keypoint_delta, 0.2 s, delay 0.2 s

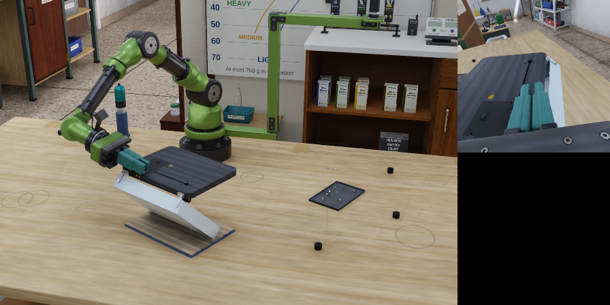R -217 649 1406, 83 28 -48, -49 -1 -87, 6. Camera 840, 0 40 92, 100 1 0

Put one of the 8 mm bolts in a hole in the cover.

R500505500497500495503500505
